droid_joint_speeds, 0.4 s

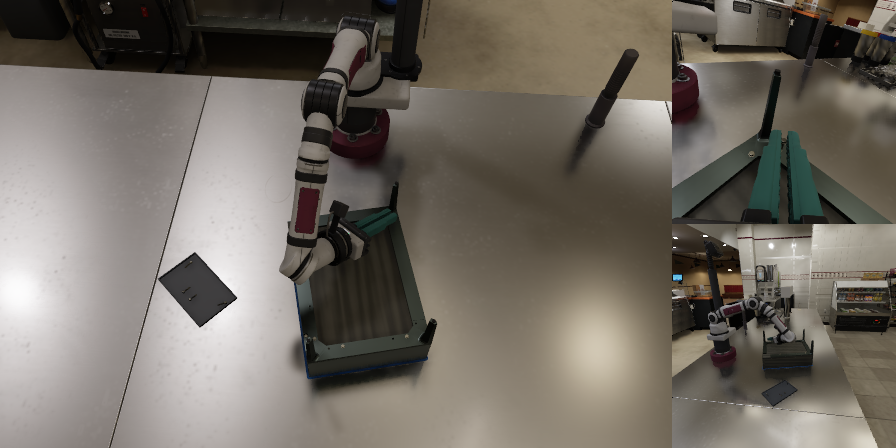R joints 8 66 73 -15 133 -34, 321 86 116, -69 65 -33, 65 75 13, 6. Camera 981 36 1108, -54 -5 -84, -8 100 0

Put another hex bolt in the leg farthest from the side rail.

[0.00, 0.06, -0.03, 0.03, -0.04, 0.01, 1.00]
